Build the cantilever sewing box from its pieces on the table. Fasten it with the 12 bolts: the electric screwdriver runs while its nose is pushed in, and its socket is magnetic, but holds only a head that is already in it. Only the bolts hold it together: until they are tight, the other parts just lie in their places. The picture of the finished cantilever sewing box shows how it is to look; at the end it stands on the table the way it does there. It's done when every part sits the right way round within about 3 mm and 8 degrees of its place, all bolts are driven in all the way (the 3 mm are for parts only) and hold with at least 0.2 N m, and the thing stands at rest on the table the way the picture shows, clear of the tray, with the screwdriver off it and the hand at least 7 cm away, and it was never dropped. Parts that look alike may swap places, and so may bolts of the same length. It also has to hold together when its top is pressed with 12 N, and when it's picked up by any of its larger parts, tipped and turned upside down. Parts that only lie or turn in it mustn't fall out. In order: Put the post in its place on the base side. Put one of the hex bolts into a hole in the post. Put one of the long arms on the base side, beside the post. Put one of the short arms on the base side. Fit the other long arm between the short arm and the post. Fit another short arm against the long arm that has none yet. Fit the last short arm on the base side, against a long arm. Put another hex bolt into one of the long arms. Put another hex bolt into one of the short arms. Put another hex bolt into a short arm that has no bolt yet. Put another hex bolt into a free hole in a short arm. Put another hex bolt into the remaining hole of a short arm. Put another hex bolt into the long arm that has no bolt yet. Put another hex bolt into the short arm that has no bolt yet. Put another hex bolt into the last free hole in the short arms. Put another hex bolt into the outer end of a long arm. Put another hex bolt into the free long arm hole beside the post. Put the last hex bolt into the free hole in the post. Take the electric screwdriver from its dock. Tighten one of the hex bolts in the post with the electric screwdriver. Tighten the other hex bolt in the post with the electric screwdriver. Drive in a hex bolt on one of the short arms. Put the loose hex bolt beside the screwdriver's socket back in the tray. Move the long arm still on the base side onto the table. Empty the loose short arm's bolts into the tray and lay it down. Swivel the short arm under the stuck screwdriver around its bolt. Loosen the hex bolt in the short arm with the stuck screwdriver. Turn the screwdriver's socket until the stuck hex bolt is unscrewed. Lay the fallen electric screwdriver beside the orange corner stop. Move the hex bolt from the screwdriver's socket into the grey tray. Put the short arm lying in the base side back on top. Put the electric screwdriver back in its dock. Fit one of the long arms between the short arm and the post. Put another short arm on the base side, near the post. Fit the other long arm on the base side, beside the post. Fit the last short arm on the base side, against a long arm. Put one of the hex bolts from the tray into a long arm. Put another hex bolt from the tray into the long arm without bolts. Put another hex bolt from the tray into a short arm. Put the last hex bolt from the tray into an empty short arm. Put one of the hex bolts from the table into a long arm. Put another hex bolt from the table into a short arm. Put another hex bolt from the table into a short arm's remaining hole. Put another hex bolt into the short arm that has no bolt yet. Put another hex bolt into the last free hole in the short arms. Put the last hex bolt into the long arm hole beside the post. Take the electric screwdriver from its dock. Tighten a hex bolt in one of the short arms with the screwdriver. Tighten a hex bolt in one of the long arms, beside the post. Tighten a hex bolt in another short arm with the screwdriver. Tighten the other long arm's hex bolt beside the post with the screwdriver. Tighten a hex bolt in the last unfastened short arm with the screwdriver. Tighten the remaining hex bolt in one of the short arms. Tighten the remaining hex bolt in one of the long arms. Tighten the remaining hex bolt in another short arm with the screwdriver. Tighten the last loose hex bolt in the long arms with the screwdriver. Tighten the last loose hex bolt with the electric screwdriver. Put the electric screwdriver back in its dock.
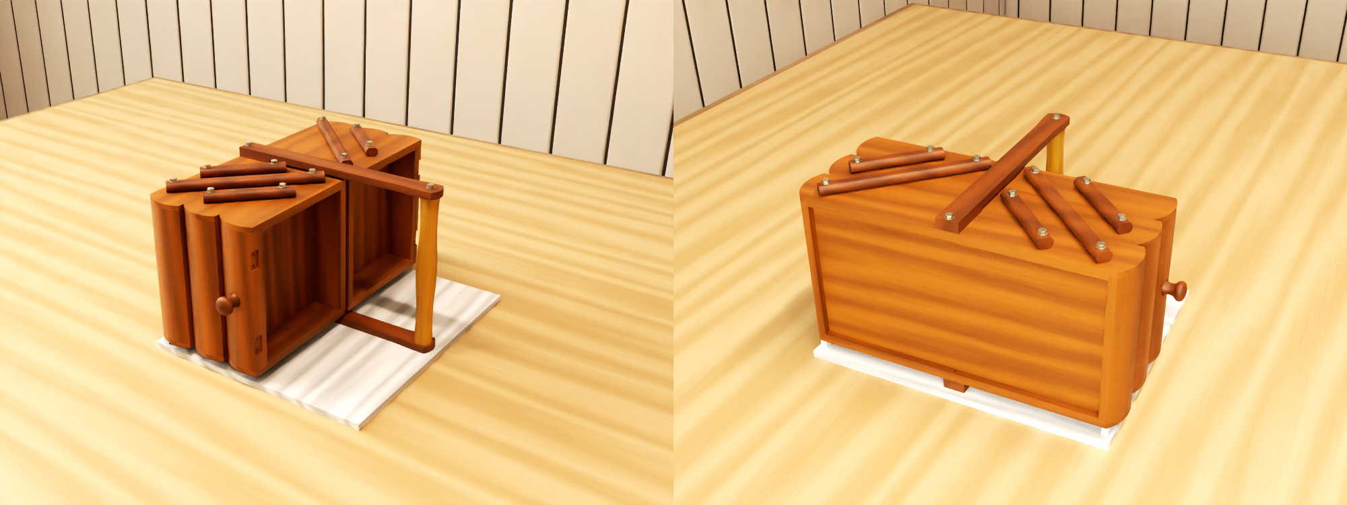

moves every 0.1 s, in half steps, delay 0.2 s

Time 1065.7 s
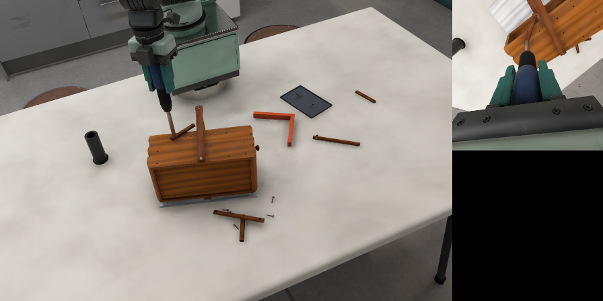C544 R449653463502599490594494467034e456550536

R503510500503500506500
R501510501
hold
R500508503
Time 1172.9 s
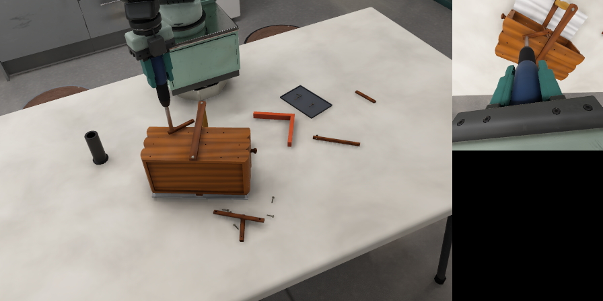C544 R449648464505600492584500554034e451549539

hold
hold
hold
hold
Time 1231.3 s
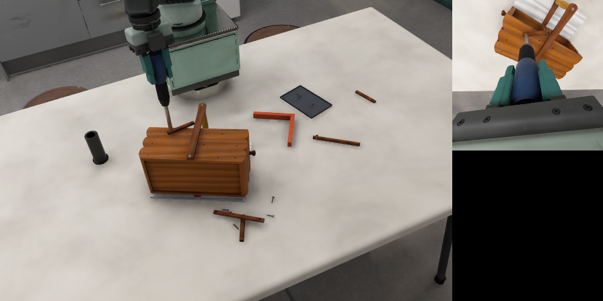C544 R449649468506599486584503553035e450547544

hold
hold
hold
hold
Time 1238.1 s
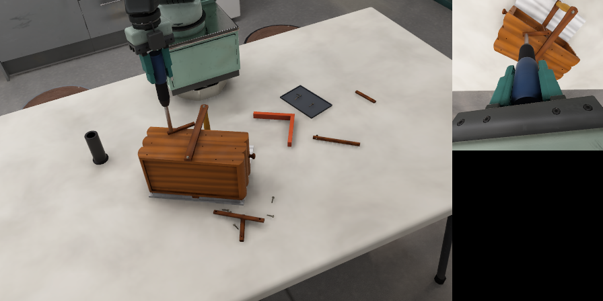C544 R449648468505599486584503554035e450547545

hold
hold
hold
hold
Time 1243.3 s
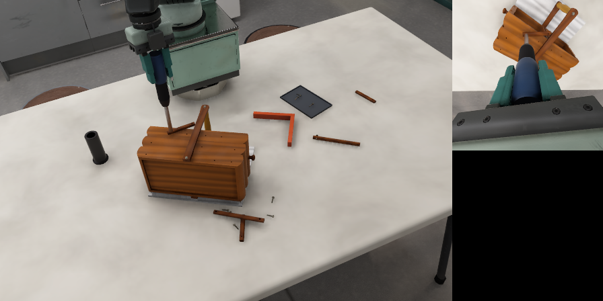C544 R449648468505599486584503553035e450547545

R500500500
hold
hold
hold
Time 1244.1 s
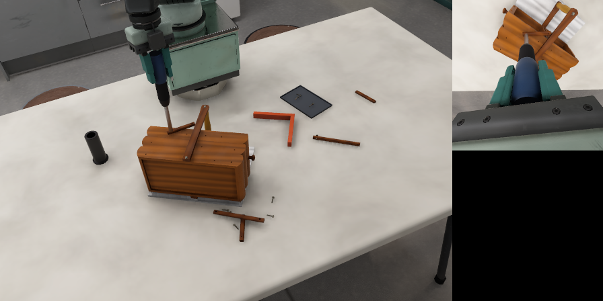C544 R449648468505599486584503553035e450547545

hold
hold
hold
hold
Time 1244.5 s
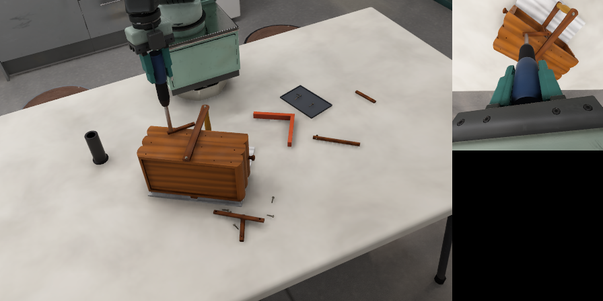C544 R449648468505599487584503553035e450547545

hold
hold
hold
hold
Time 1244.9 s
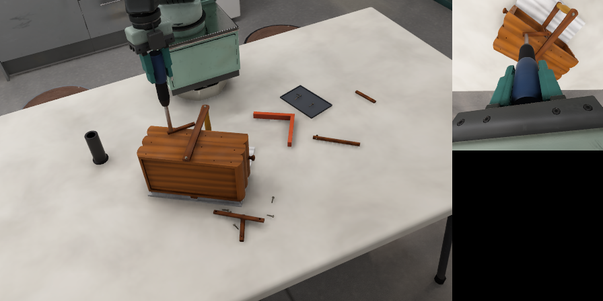C544 R449648468505599487584503553035e450547544

hold
hold
hold
hold
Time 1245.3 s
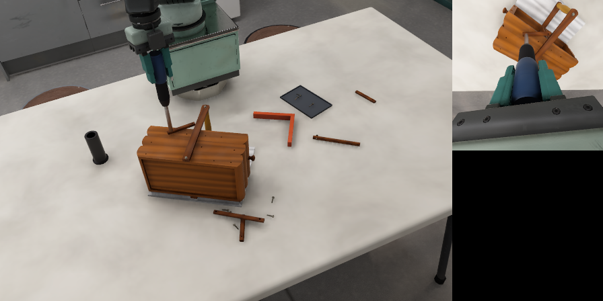C544 R449648468505599487584503554035e450547544

hold
hold
hold
hold
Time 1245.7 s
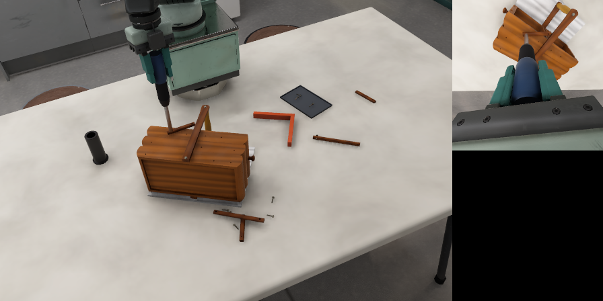C544 R449648468505599486584503554035e450547544

hold
hold
hold
hold
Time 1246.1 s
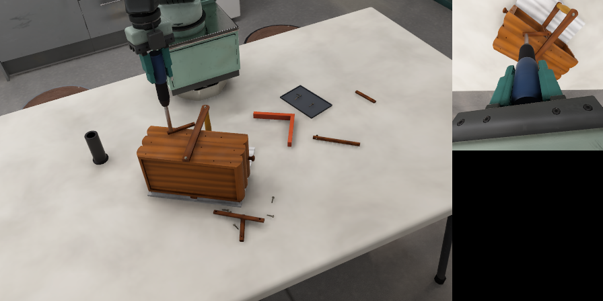C544 R449648468505599487584503553035e450547545

hold
hold
hold
hold
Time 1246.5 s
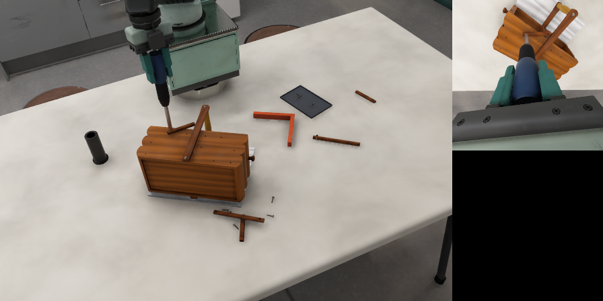C544 R449648468505599486584503553035e450547545

hold
hold
hold
hold
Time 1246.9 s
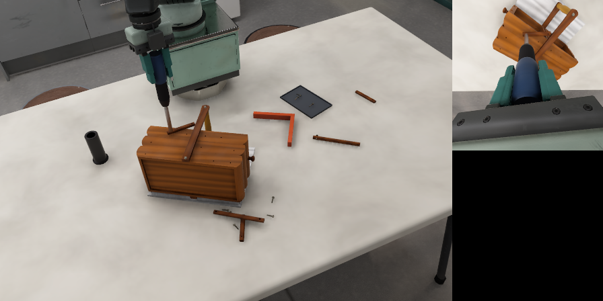C544 R449648468505599486584503553035e450547545

hold
hold
hold
hold
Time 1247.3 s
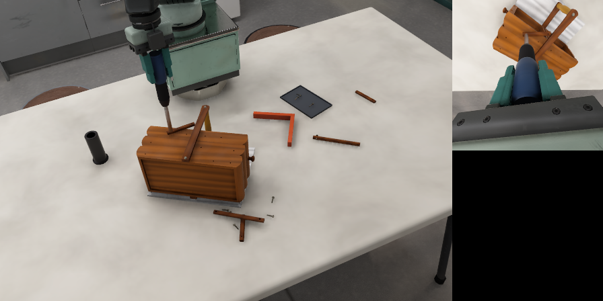C544 R449648468505599486584503553035e450547545

hold
hold
hold
R501502499500500500522
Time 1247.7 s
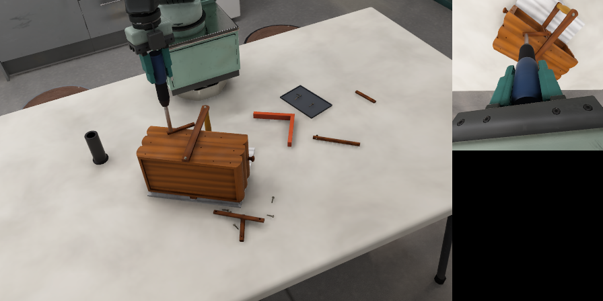C544 R449648468505599486584503553034e450547545

hold
hold
hold
hold
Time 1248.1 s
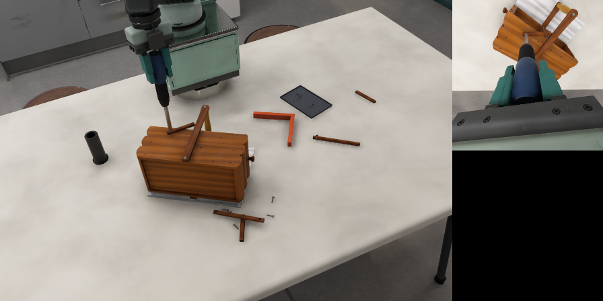C544 R449648467505599486584503553050e450547544

hold
R499496501
R500482503
R498468504
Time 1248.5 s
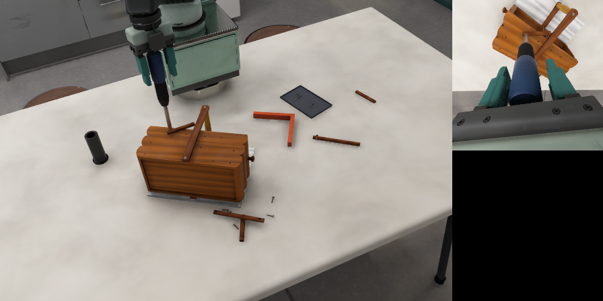C544 R449649468505599486584503553057e450547545

R497458506
R497456506
R498454507
R498454507
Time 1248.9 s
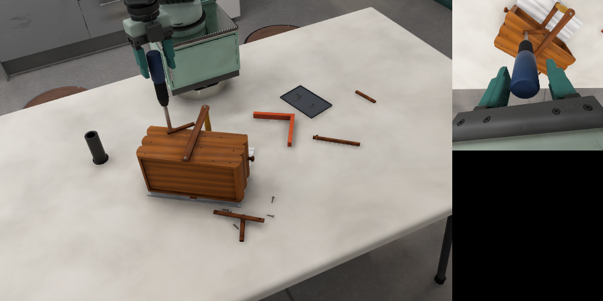C544 R448641468505599486584503553057e450545550

R498454507
R498458504
R498468504
R498478504
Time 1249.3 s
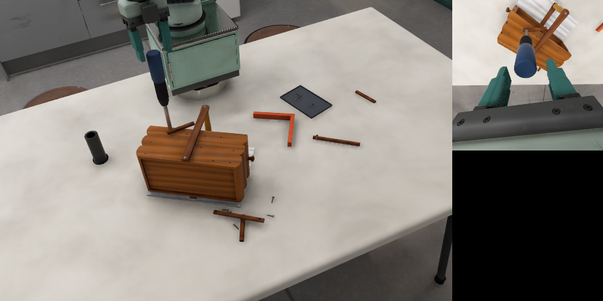C544 R448631470505599486584503553057e450544555

R499488501
hold
hold
hold
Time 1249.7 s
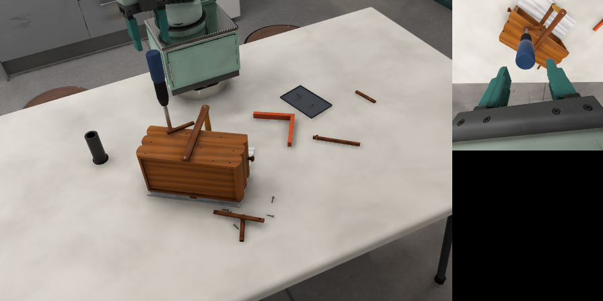C544 R448627471505599486584503554057e450544556

hold
hold
hold
hold
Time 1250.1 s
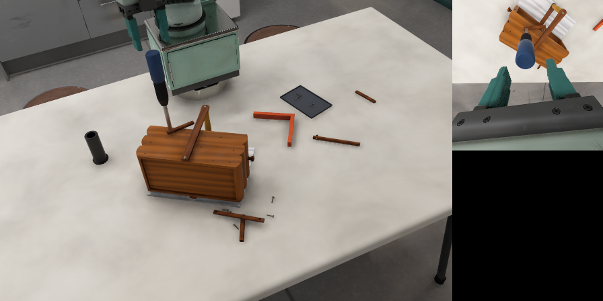C544 R448627470505599486584503554057e450544556

hold
hold
hold
hold
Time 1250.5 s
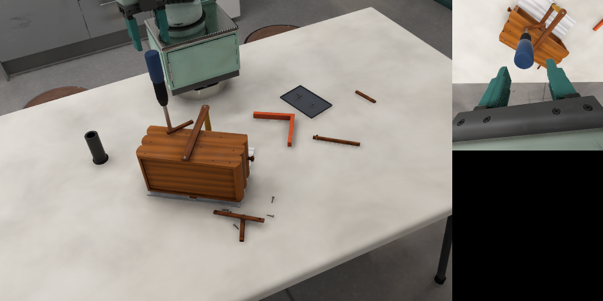C544 R448627470505599486584503554057e450544556

hold
hold
hold
hold
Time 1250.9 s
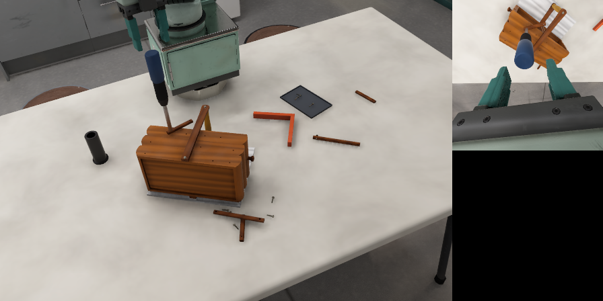C544 R448627470505599486584503554057e450544556

hold
hold
hold
hold
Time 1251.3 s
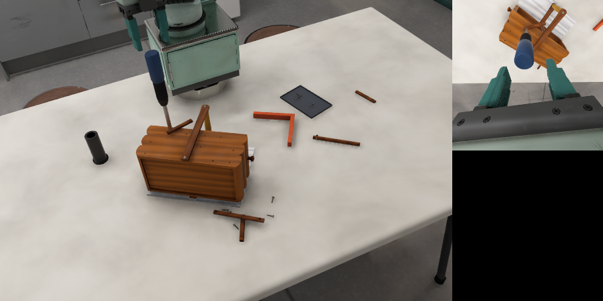C544 R448627470505599486584503554057e450544556

hold
hold
hold
hold
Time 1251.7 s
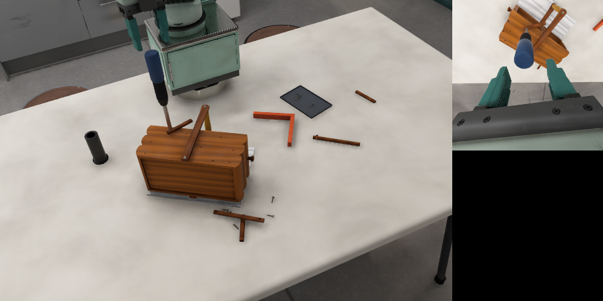C544 R448627470505599486584503554057e450544556

hold
hold
hold
hold
